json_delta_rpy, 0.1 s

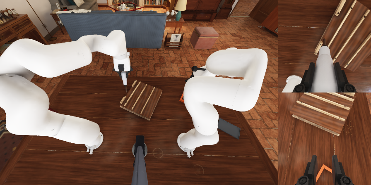R 415 -348 251, 0 64 -77, 100 0 0, 26. L 433 124 292, 0 0 -100, 5 -100 0, 34. Camera -87 2 799, 59 2 -81, 3 -100 0

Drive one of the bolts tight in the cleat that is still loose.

{"right": {"position": {"x": 0.0, "y": -0.1, "z": 0.0}}, "left": {"position": {"x": 17.8, "y": -9.1, "z": 1.7}, "rotation": {"roll": 0.0, "pitch": 0.1, "yaw": -0.7}, "grip": 0.00}}
